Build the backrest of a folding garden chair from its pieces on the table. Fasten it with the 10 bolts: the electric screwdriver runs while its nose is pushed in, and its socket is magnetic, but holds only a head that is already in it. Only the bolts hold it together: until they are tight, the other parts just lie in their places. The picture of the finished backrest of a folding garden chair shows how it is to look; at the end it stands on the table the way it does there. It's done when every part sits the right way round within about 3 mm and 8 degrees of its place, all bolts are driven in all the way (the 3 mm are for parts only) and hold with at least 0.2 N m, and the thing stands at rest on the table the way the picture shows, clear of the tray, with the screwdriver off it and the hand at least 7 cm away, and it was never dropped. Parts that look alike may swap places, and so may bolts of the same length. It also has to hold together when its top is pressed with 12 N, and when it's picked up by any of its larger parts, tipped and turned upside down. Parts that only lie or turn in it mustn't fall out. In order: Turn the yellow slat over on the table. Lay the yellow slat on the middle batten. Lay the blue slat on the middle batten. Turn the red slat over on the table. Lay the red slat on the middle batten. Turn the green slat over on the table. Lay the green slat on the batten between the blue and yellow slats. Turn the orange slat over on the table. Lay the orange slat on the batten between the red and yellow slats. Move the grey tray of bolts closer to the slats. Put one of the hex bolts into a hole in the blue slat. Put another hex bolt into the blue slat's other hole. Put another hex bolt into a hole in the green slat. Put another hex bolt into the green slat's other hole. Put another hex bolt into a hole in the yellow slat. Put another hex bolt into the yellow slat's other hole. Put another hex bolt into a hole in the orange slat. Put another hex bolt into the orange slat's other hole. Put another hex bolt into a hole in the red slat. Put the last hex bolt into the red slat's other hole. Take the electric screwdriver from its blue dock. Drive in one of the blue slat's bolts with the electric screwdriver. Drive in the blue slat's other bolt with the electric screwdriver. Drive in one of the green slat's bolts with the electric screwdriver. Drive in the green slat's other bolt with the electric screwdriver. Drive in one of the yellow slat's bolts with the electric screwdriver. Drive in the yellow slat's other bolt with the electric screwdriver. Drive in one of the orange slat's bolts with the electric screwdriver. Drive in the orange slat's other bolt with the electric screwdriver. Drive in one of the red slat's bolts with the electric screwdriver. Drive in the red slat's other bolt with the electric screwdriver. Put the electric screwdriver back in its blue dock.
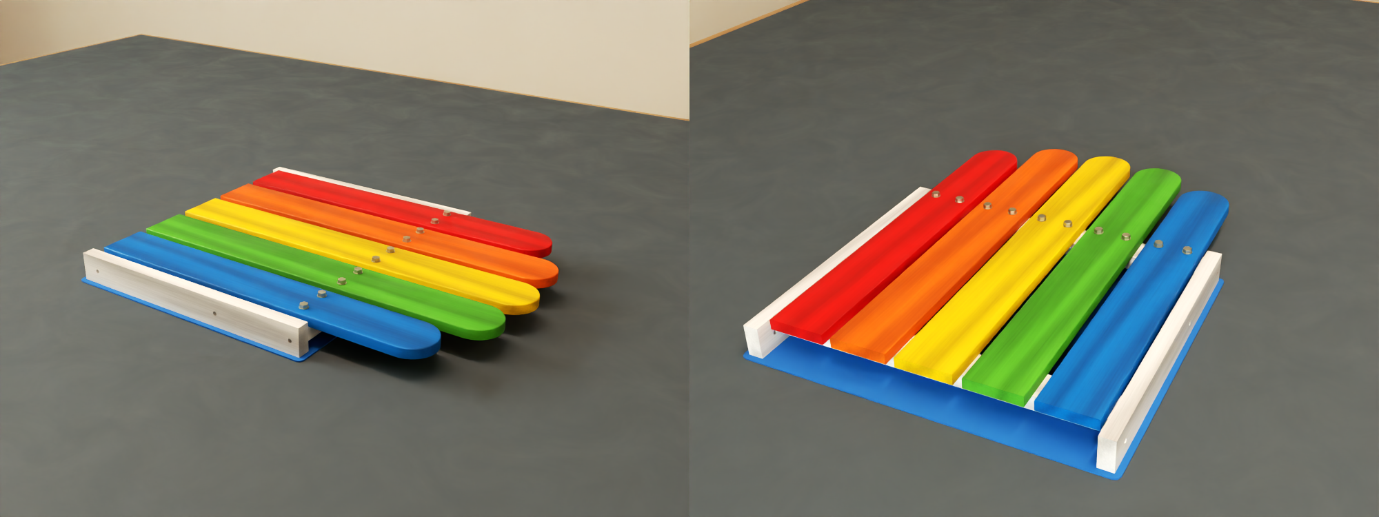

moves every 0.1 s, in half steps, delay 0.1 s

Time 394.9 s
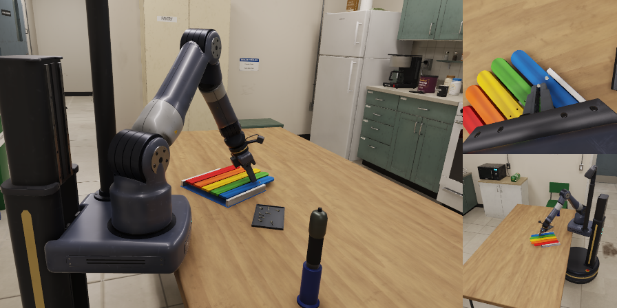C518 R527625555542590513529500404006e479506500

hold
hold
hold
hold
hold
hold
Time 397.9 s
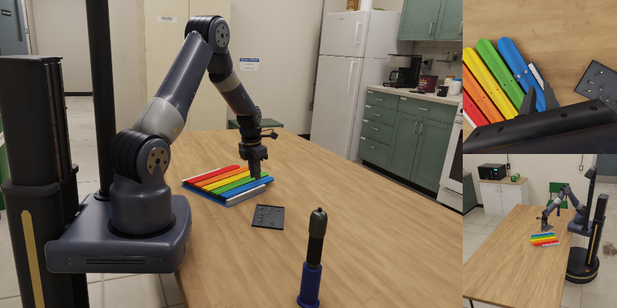C518 R527618539512599507559499419018e486498488

R512502384451434541500
R515502381446434534503
R519500377439434527500
R525498380436434518503
R528500389440438511500
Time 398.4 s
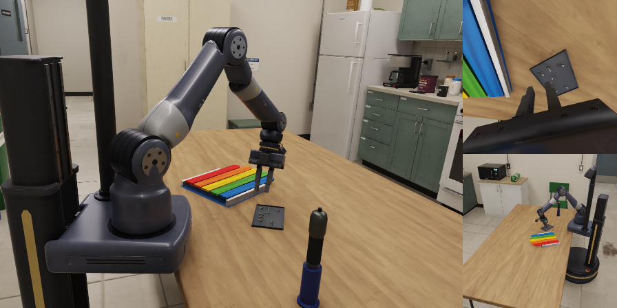C518 R531618509486591461594500466024e497505488

R528502401445444503500
R522510423456454497500
R516520448468466495500
R511528471483482495500
R504532488492492497504
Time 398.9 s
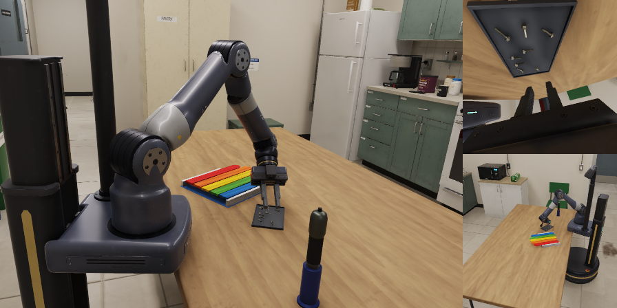C518 R537621486509564424599500512027e499513494

R501526496
R498516498
R498508498500500500497
hold
R500500500
